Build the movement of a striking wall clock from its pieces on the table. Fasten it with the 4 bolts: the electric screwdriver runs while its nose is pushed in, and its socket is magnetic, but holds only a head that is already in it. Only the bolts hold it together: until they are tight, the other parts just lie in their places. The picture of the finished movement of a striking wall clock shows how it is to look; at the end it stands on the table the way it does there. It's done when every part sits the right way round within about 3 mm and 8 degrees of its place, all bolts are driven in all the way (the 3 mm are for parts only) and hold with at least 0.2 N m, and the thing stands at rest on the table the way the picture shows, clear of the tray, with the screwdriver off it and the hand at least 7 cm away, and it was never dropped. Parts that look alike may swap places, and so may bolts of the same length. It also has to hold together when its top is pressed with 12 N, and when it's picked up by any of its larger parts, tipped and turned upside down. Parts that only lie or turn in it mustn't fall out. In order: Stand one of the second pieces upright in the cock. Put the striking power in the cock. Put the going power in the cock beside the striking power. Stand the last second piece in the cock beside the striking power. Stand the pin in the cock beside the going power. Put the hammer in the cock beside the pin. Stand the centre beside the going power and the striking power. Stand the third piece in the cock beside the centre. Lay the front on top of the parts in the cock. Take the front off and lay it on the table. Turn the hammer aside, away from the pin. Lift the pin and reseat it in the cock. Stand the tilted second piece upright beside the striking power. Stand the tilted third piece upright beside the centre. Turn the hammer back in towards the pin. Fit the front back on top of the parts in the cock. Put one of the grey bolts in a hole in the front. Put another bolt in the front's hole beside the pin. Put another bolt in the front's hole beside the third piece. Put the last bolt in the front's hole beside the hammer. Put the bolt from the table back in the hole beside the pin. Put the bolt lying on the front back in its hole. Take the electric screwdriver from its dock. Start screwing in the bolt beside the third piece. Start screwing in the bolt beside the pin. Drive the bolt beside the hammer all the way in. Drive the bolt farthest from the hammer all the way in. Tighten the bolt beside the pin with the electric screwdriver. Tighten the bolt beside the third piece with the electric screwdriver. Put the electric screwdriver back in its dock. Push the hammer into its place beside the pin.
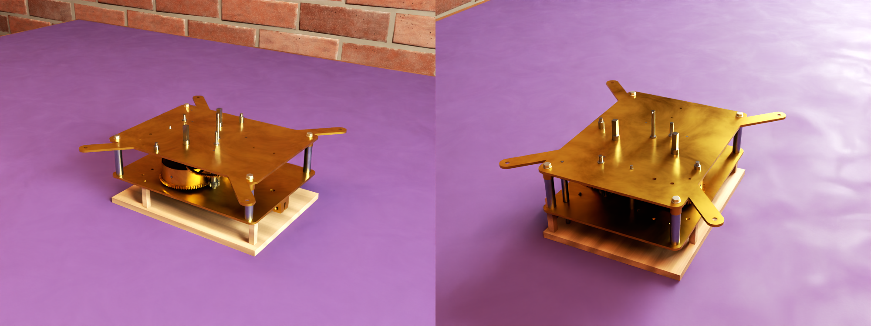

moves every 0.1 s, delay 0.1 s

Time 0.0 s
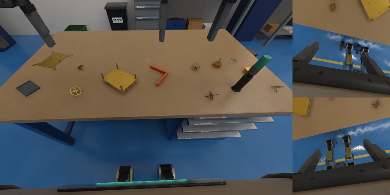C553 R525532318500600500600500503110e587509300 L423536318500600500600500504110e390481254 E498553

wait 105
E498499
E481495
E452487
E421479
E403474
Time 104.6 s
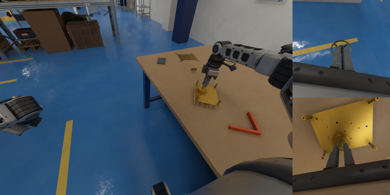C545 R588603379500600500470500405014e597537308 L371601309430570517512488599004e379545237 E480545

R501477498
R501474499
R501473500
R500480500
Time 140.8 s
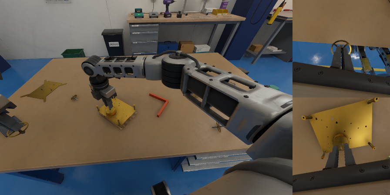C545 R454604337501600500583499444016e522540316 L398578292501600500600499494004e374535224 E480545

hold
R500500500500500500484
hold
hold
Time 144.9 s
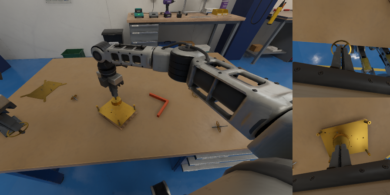C545 R462595348500600500583500444004e527536319 L398578292501600500600499494004e374535224 E480545

hold
hold
hold
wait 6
R500503500e500498500
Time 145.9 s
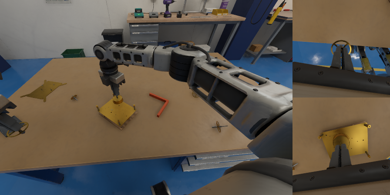C545 R463595349500600500583500444004e528536319 L398578292501600500600499494004e374535224 E480545

R499509499
R498513499
R498516499
R499513500501501500500
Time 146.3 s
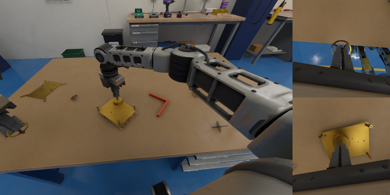C545 R462598349500600500583499444004e527537319 L398578292501600500600499494004e374535224 E480545

R499510500
R499505499
hold
hold
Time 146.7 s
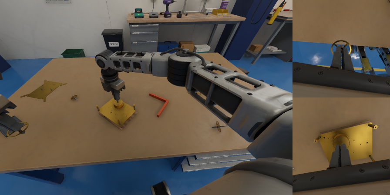C545 R462603349501600501582500443004e527540318 L398578292501600500600499494004e374534224 E480545

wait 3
R500500500
R501501500500499500500
R502502500
R501503500
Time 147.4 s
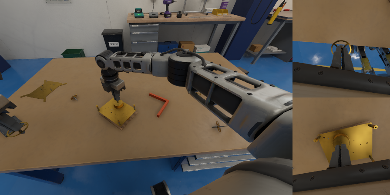C545 R462603349500600501583500444004e527540318 L398578292501600500600499494004e374534224 E480545

R500502499
hold
hold
hold
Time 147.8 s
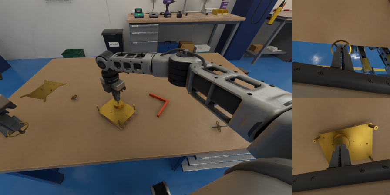C545 R462604348500600501583500444004e527540318 L398578292501600500600499494004e374535224 E480545

hold
hold
R501501500499500500514
R501501500499500500510
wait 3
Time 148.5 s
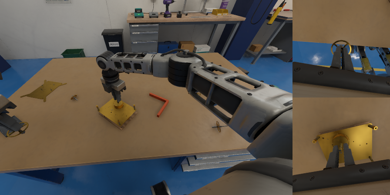C545 R462604348500600500583500444014e527540318 L398578292501600500600499494004e374535224 E480545

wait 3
R500497500
R500490501
R500483501
R500478500
R500476499
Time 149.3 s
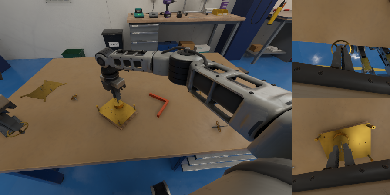C545 R462600349500600500583500444014e527539319 L398578292501600500600499494004e374534224 E480545

R501474499
R501477499e503485502
R500488499 Le500497499
Re500498500
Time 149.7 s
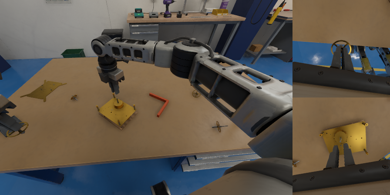C545 R462589348500600500583500444014e529532320 L398577292501600500600499494004e374534224 E480545

R500500500 Le500497499
Re501503500
Le500496499
Re501503500
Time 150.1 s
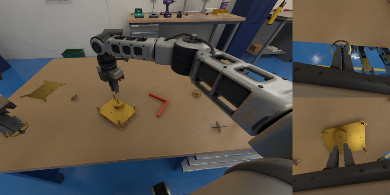C545 R462588348500600500583500444014e529531320 L398577292501600500600499494004e374535224 E480545

Le500496499
Re501504500
Le500496499
Re501503500
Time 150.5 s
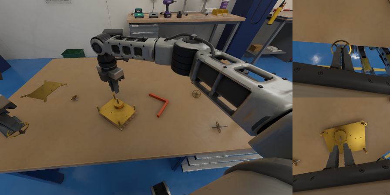C545 R462588348500600500583500444014e529532320 L398578292501600500600499494004e374535224 E480545

Le500497499
Re501503500
Le500496499
Re501503500
